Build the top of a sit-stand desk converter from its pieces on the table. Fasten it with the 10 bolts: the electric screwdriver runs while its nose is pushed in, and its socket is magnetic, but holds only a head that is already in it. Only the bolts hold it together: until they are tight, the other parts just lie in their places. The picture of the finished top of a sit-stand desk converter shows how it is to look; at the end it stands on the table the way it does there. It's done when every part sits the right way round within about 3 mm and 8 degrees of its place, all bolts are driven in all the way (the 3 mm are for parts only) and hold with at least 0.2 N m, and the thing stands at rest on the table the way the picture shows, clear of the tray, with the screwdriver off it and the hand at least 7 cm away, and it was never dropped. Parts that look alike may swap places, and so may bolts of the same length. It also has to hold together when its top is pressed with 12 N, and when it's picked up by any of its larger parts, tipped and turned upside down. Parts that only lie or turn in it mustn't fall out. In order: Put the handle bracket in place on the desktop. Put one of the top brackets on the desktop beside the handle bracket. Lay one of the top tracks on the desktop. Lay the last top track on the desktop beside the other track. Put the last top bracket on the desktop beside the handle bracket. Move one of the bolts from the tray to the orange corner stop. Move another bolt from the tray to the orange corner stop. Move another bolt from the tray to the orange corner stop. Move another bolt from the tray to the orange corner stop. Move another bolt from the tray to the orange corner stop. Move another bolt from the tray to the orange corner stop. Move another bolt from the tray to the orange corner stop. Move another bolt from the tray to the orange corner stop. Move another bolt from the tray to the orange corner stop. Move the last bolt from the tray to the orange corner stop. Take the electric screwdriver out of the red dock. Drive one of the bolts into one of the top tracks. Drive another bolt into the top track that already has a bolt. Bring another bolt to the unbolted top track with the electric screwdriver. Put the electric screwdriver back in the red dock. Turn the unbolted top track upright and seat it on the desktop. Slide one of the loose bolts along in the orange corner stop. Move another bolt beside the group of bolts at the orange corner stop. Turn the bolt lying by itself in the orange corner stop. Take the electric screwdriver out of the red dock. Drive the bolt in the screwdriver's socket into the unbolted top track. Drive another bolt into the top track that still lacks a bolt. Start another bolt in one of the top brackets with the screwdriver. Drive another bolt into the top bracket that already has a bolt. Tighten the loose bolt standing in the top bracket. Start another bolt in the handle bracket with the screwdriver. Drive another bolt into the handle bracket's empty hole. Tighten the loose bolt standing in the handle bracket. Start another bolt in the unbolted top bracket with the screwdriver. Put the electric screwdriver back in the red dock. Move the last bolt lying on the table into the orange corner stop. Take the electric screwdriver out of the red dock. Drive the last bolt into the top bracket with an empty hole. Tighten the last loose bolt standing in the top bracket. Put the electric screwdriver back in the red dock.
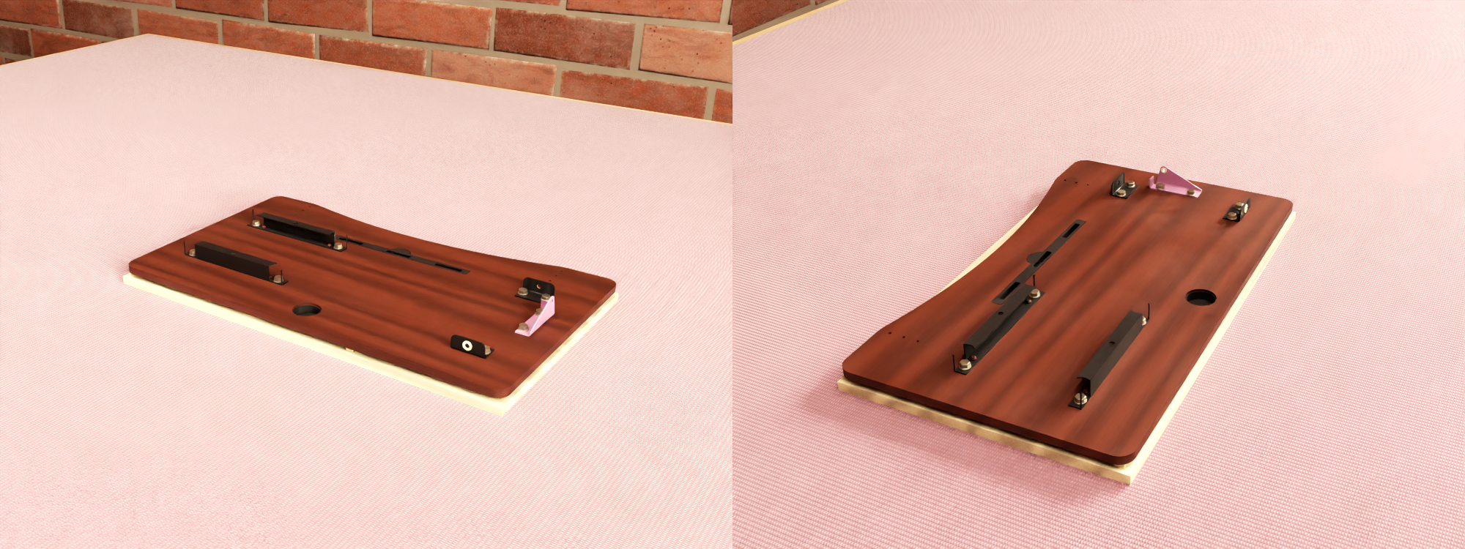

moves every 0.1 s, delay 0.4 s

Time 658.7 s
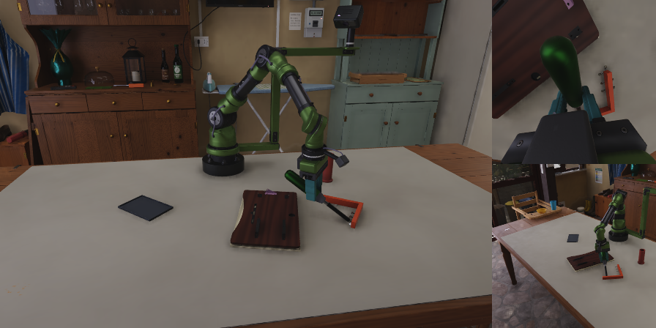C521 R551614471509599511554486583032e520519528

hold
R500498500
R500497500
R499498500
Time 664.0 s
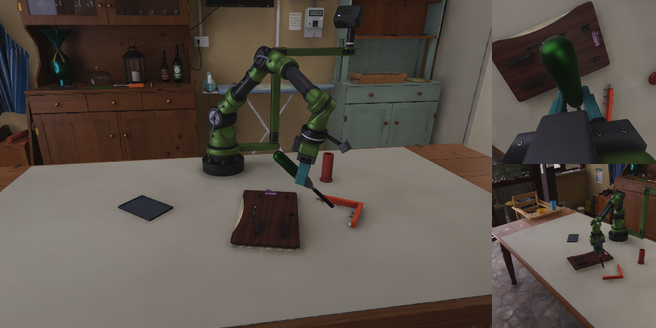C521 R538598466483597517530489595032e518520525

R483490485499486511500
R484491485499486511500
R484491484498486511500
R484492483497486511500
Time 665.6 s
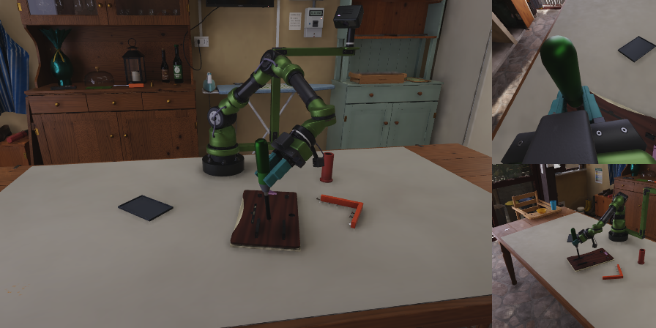C521 R509586437430561463451497587032e524523526

R498504498
hold
hold
R500499500499500500500
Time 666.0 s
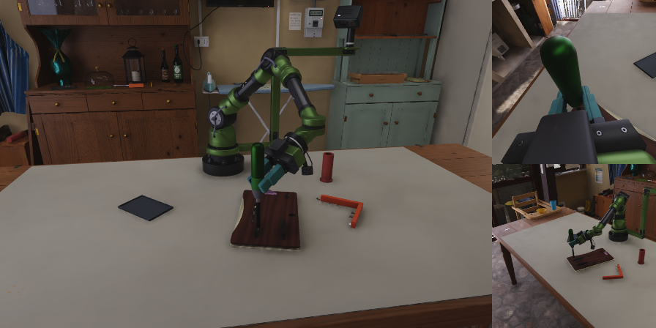C521 R505588433432553449440499580032e524523528

hold
hold
hold
hold
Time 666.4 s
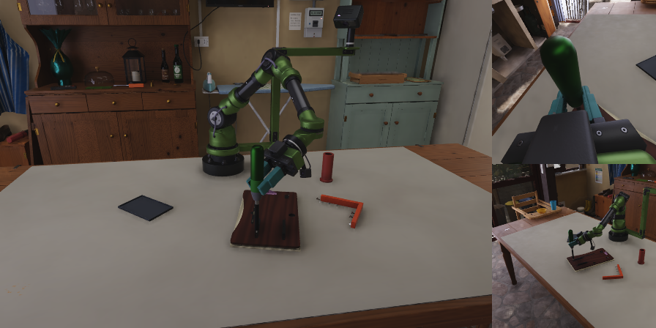C521 R505589432432552448439499579032e525523528

hold
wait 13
R500500500
R500502499
R499505499
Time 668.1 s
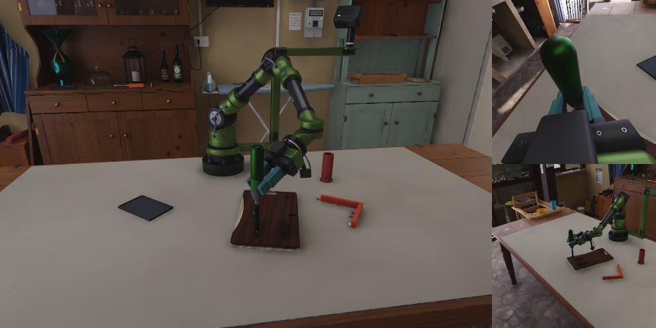C521 R505589432432552448438499579032e525523529

R499506499
R499506501
R500504501
hold
hold
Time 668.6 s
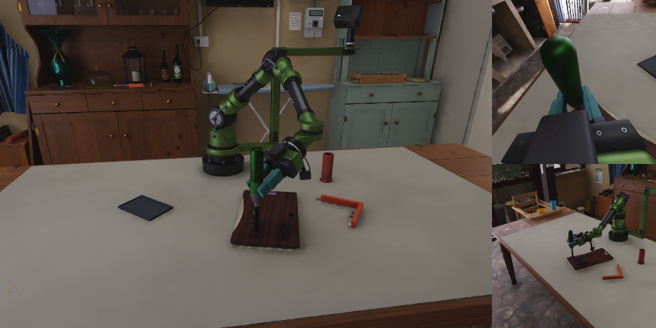C521 R504590432432552448439499579032e525524528

hold
hold
hold
hold
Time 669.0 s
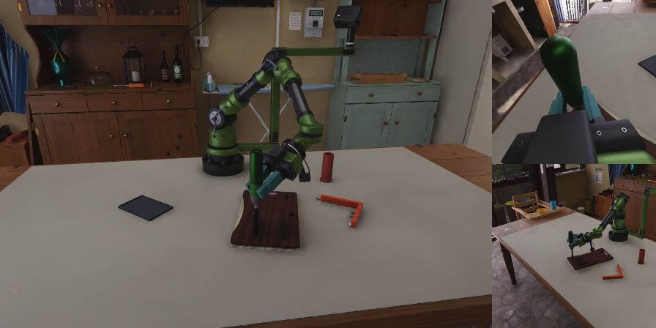C521 R504591432432551448439499579032e526524528

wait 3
R501504501
R501506501
R501506501
R501505501
R500504501
hold
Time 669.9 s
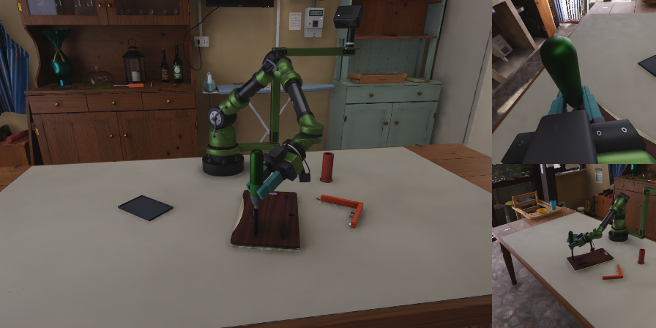C521 R504592432432551447439499579032e526524528

hold
hold
hold
hold
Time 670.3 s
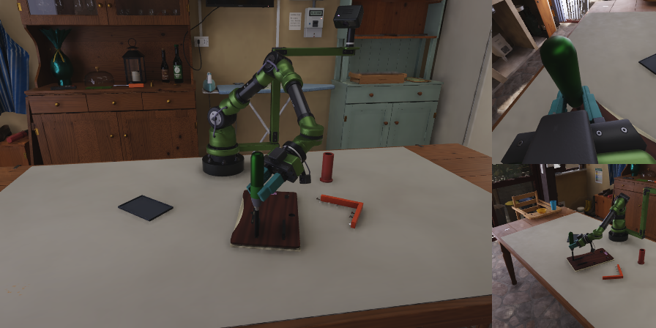C521 R505593433432551447438499579032e526525528

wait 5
R500504500
R500506500
R499508500
R499509501
R499510501
R500511501
R499512501
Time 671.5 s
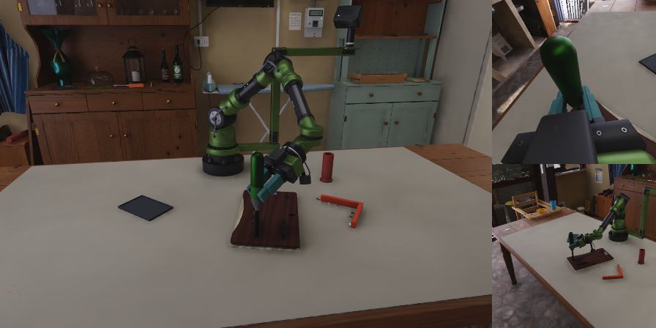C521 R505594432432552448438499579032e526525527

hold
hold
hold
hold
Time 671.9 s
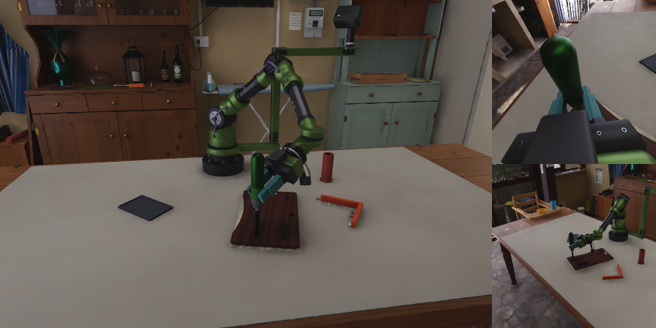C521 R505594432432551447438499579032e527526527

hold
hold
hold
hold
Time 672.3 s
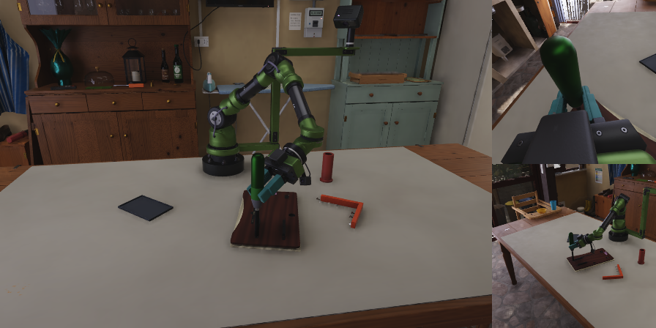C521 R505594432432551447438499579032e527526527

hold
hold
hold
hold
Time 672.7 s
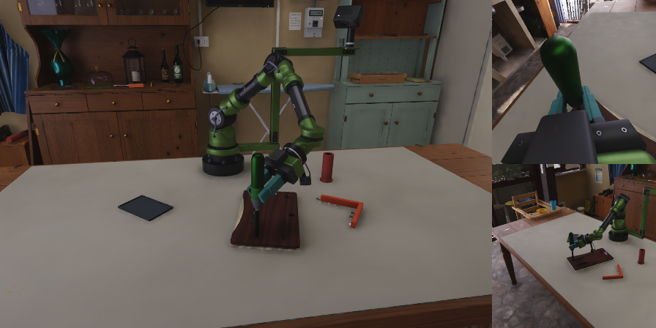C521 R505594432432551447438499579032e527526527

hold
hold
hold
hold
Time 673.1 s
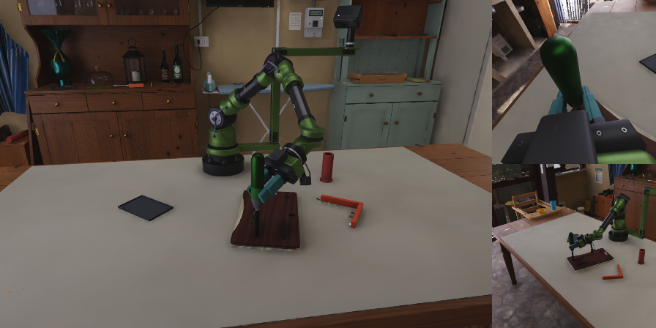C521 R505594432432551447438499579032e527526527

hold
hold
hold
hold
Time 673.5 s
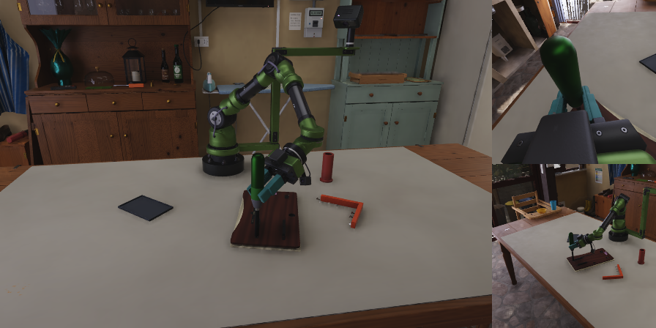C521 R505594432432551447438499579032e527526527

hold
Re514512505
hold
hold
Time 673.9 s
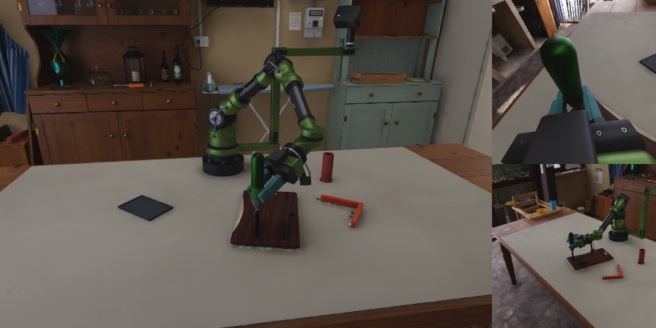C521 R505594432432551447438499579032e527526527

hold
hold
R499508501
R499502501
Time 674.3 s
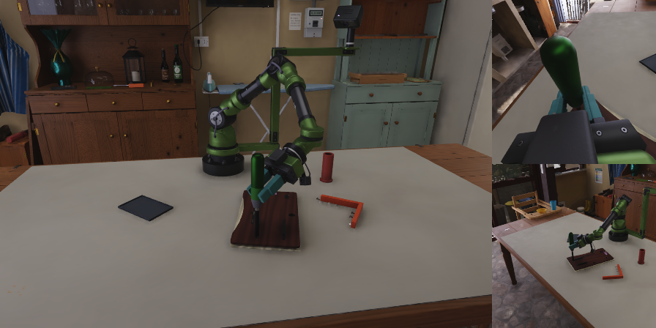C521 R505594432432551447438499579032e530527529

R498498501
R498498501
hold
hold
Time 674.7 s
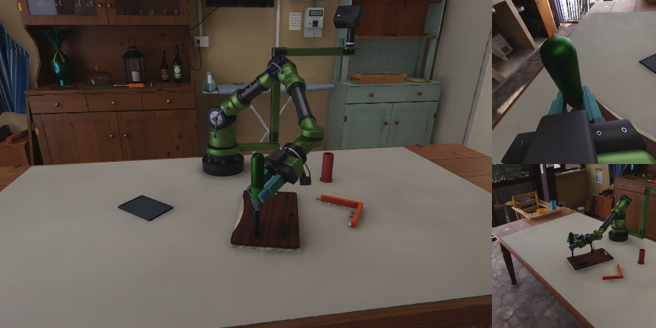C521 R505594432432551447438499579032e530527529

hold
hold
hold
hold
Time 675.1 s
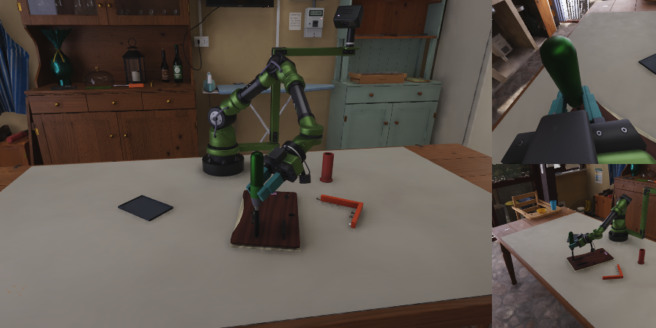C521 R505593433432552447438500579032e529526530

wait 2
R499503501
R499505501
R500507501
R500508501
R500509501
R500510501
R499511501
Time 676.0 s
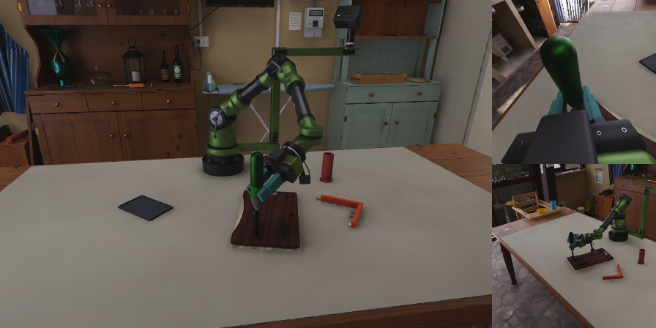C521 R505594433432551447438500579032e529527530

hold
hold
hold
hold
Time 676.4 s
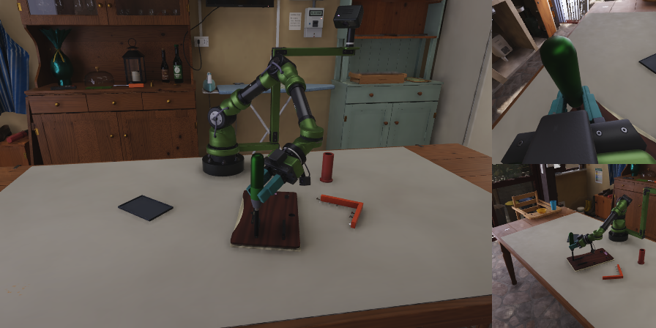C521 R505594433432551447438499579032e530527529

hold
hold
hold
hold
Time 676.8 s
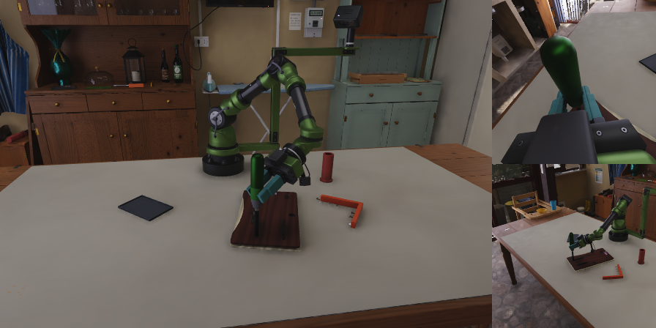C521 R505594433432551447438499579032e530527529

hold
hold
hold
hold
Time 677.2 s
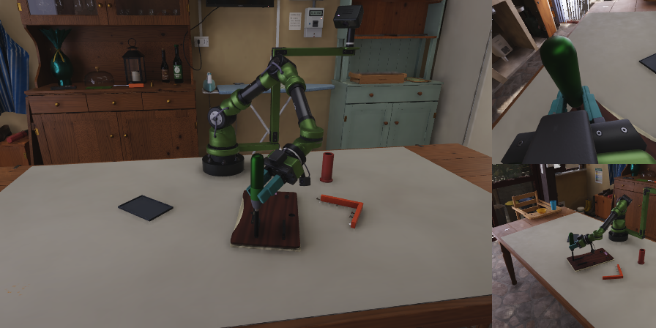C521 R505594433432551447438499579032e530528529

hold
hold
hold
hold
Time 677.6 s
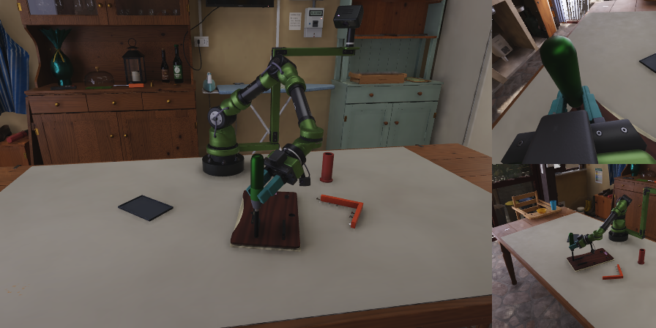C521 R505595433432551447438499579032e530528529

hold
hold
hold
hold
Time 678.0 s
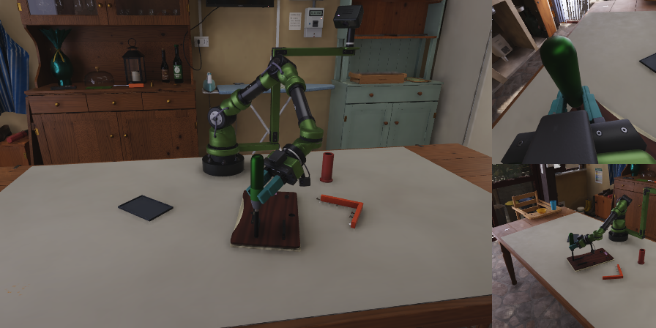C521 R505595433432551447438499579032e530528529

hold
Re512511503
hold
hold
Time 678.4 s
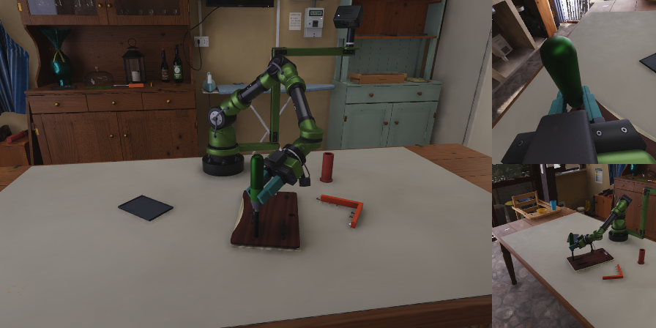C521 R505595433432551447438499579032e530528529

hold
hold
hold
hold
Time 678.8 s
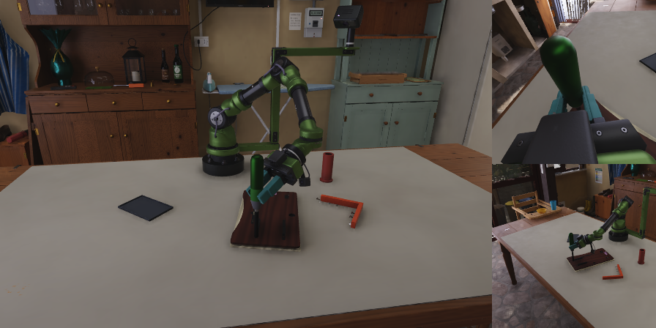C521 R505595433432551447438499579032e532530531

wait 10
R500505500501500500500
R500501499
R502500497503500502500
R505501494505500505500
R508503492508500508500
R510503490510500510500
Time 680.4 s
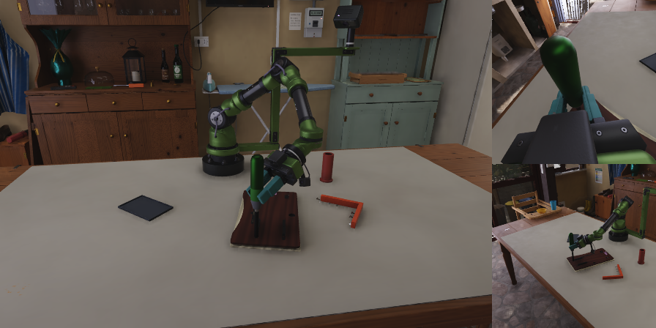C521 R505595433432551447438499579032e533530531

R511505488511500511500
R512506488511500512500
R511506489511499512500
R509507490509499510500
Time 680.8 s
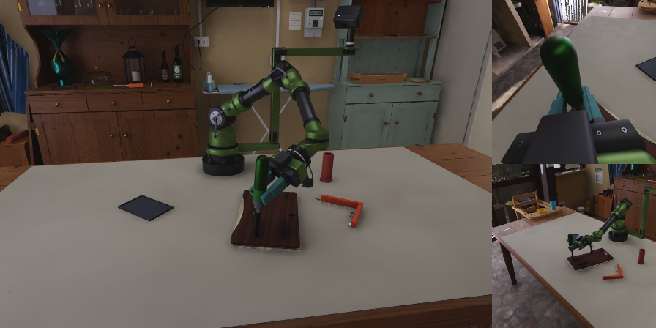C521 R507594430428550452439488578032e533533527

R507505492507500507500
R505503494505500505500
R504500495502500503500
R503495496
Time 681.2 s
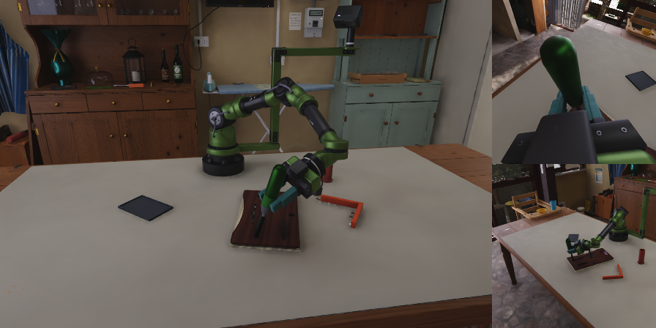C521 R512596425420545460443465574032e534546518

R503493496499499500500
hold
hold
hold
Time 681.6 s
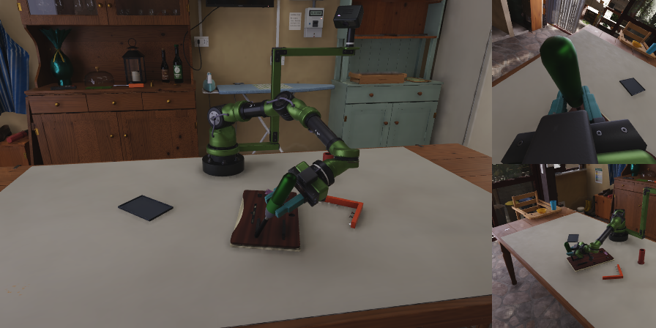C521 R514597422416541465447454571032e533555512

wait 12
R500498501500501500500
R501495503501502498500
R501493505502504496500
R502492508503506494500
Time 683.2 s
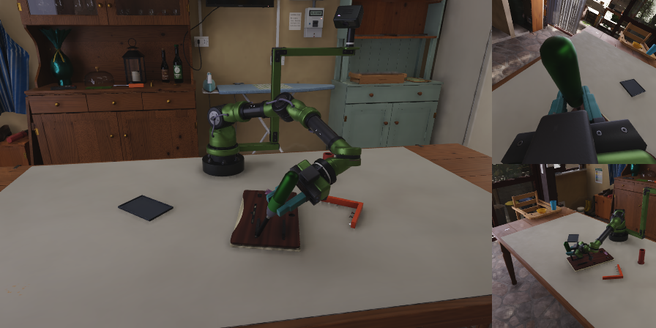C521 R515595421416541464447454571032e533555512

R502494513504509493500
R502494518505511491500
R500495522505512490500
R501497523505512489500
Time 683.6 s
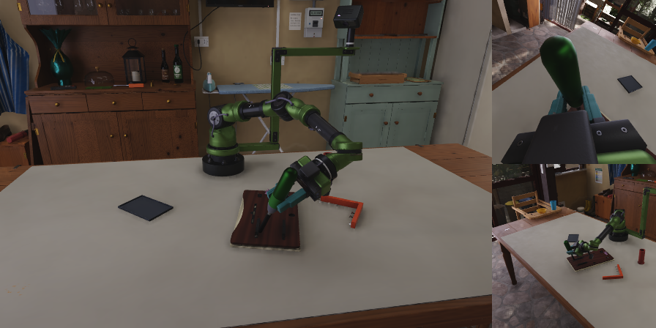C521 R515593423417545468448455573032e532554511

R502499522504513489500
R503499521504513489500
R505500520504513488500
R507501519503513488500
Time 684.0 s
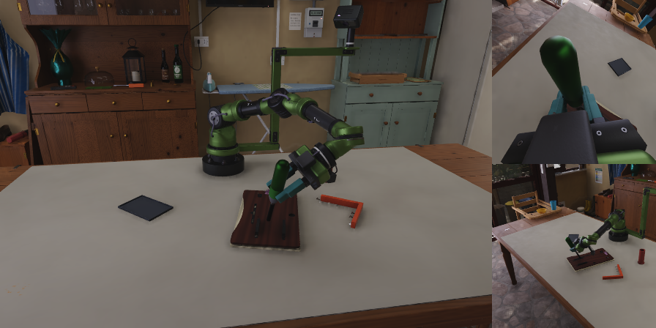C521 R516591431420559486454457578032e529552510

R508502517503513489500
R510503515503513489500
R511503513502514489500
R513503512501514489500
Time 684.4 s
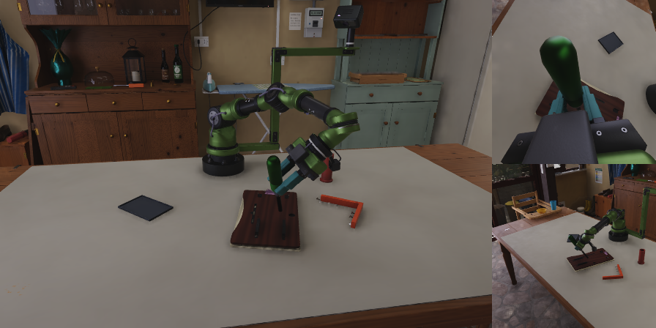C521 R518591440432573504462460584032e527547509

R515504510500513489500
R517506508500513489500
R518506507500514489500
R517506507499514489500
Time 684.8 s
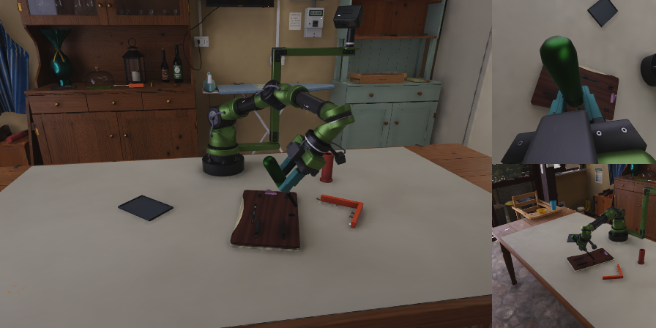C521 R522593447448583519474463589032e524545508

R516505510498514490500
R514505515498515491500
R513506518497515491500
R513506519496515492500
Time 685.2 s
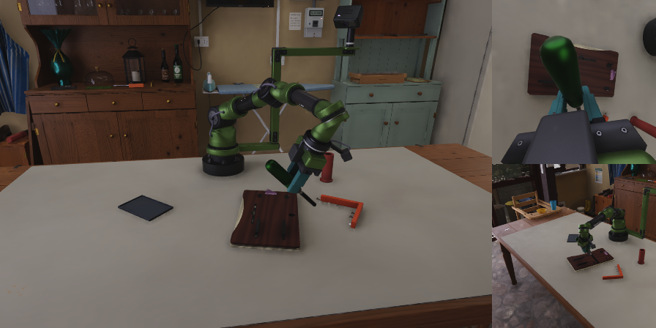C521 R530596450468591528487467593032e521543507

R513506521496515493500
R513506521496516494500e507481527
R514507522495516495500
R514507523495516496500
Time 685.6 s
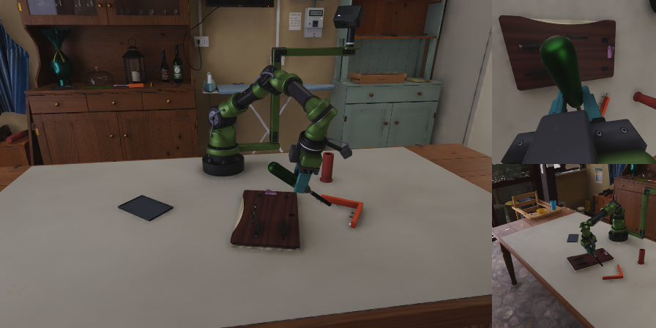C521 R536599457488595528504472596032e522535513

R513507524495516498500
R513507524496516500500e499484524
R513508522496515500500e494485518
R510509518497513501500e494488514
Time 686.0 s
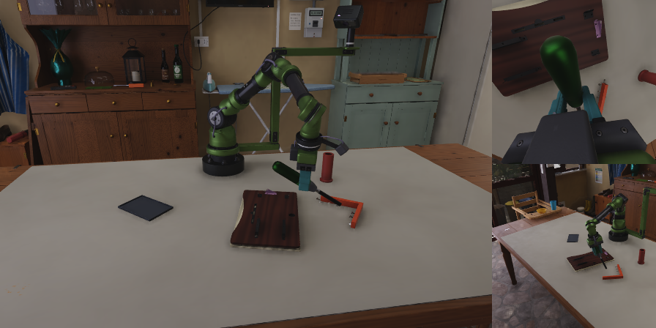C521 R543603466503598522525478594032e525526525

R507510514498510501500
R505511509499506501500e499497504
R503509505499503501500
R501504502500501500500
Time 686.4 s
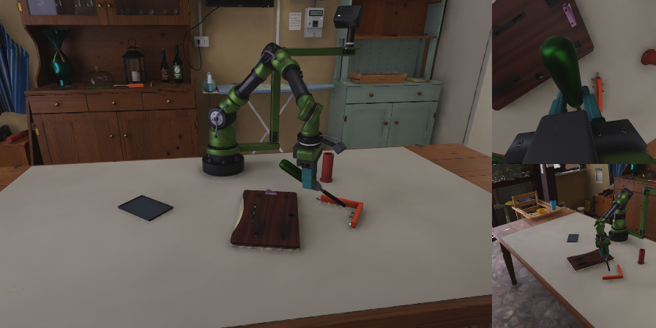C521 R548607476509599513547484587032e525519536

hold
hold
hold
hold
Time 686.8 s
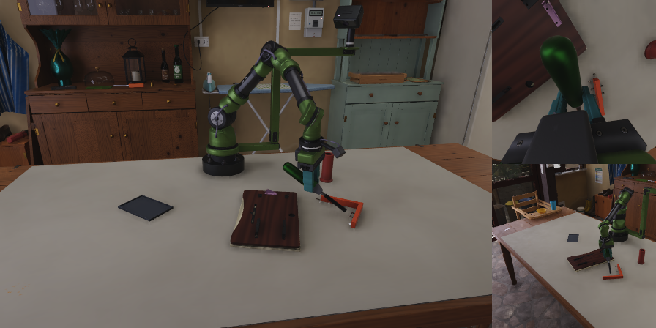C521 R551611480509599511554486583032e524517538

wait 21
R501502499
R502505498
R502506498
R502504499
R502503499
R502502499
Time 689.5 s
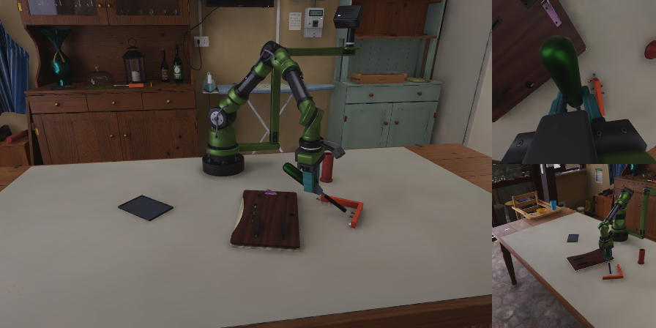C521 R551612479509599511554486583032e525517538

R501501499
hold
hold
hold
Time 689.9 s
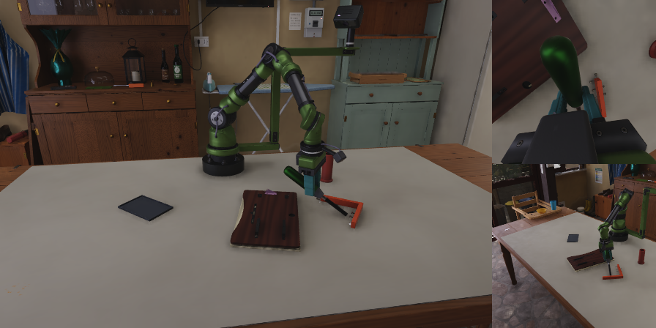C521 R551614479509599511554486583032e526519537

Re498500497
hold
hold
hold
hold
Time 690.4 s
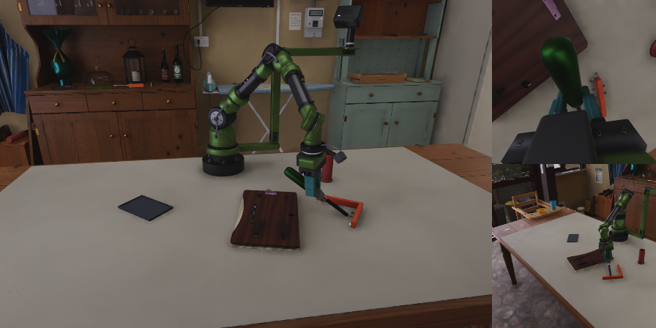C521 R552614479510599511554486583032e526519537

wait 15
R500498500499499502500
R500497500497498503500
R500498500493496504500
R499498500490494505500
R499498499488493506500
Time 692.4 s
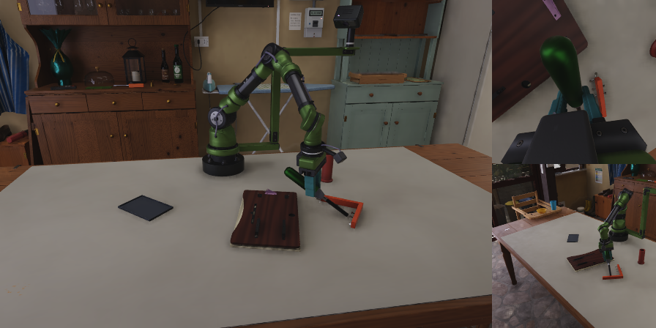C521 R552614479510599511553486583032e525519536

R499499499488493507500
R499499500490494506500
R501499500493495504500
R501501499496497502500
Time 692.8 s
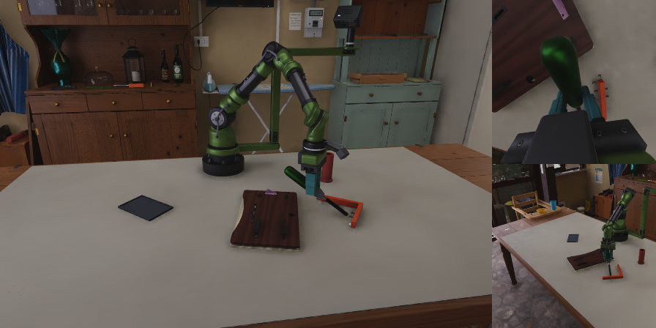C521 R552614478502600499548499588032e526518541

R501501499
hold
hold
hold
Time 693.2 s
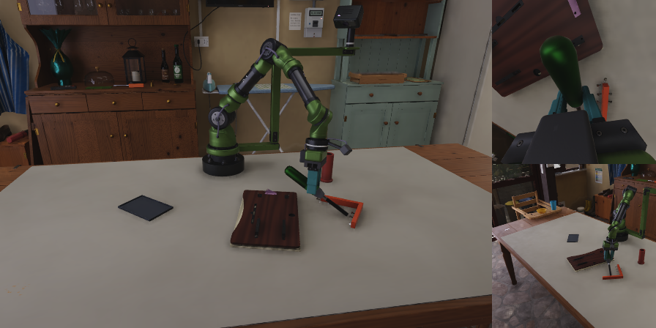C521 R552614478495599486540515591032e525515545

hold
Re498499497
hold
hold
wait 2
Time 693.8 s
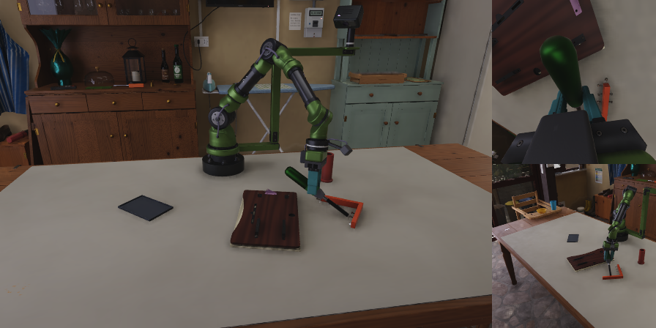C521 R552614478496599485539516591032e525515545

hold
hold
hold
R500500500500500501500
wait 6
